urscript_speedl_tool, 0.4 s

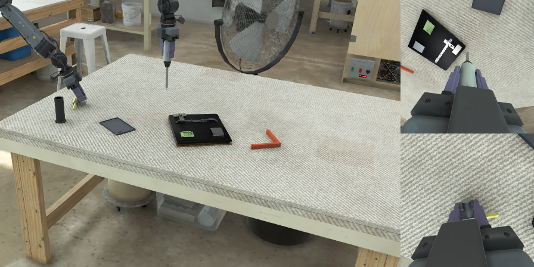R -519 861 2032, 45 89 5, 10 0 -99, 30. L -108 591 1923, 1 100 1, -66 0 75, 35. Base. Camera 1663, 3 45 89, 100 -6 0

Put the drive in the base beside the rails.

speedl(in_tool([-0.001, 0.000, 0.000, 0.00, 0.00, 0.00]), a=5) # right
rq_move(254) # right
speedl(in_tool([0.000, 0.000, 0.000, 0.00, 0.00, 0.00]), a=5) # left
rq_move(254) # left
set_base([0.000, 0.000, 0.000])
